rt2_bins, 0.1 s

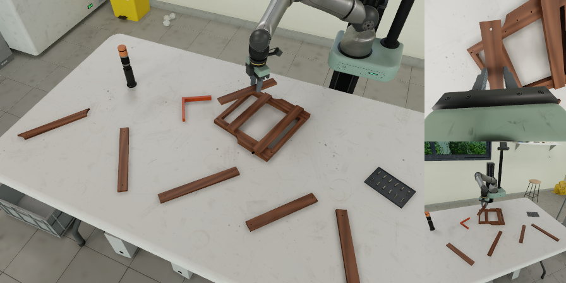R 573 -330 872, -1 0 -100, 63 77 0, 35. Base. Camera 1635 -9 1849, -57 -29 -77, -42 91 -3

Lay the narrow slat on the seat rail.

0 128 128 128 128 128 128 205 128 127 128
